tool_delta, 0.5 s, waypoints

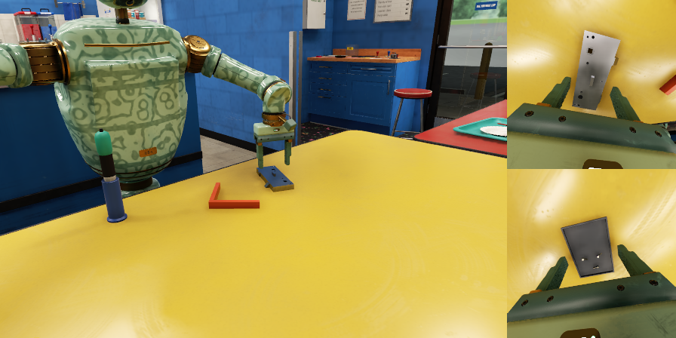R -557 382 438, 0 100 0, -98 0 -18, 92. L 52 352 1004, 0 100 1, -96 0 -28, 74. Base. Camera 411, -1 35 94, 100 3 0

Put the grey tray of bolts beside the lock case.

R500500512500500500500 L500500500500500500500
